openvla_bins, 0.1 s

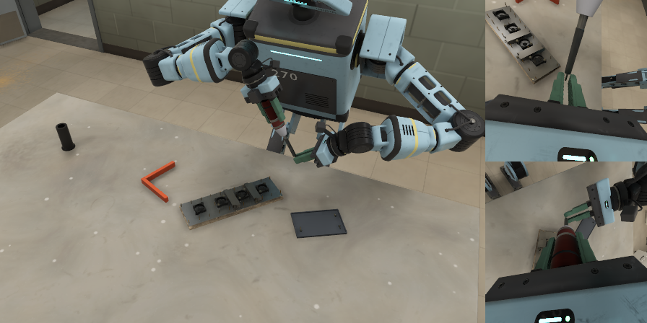R 98 -131 1221, 46 80 40, 70 -5 -71, 36. L 176 -11 1275, -72 27 64, 41 -58 71, 10. Base. Camera 921, 0 -77 -64

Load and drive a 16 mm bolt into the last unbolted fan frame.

128 128 128 128 128 128 62 128 128 128 128 128 128 25 128 128 128
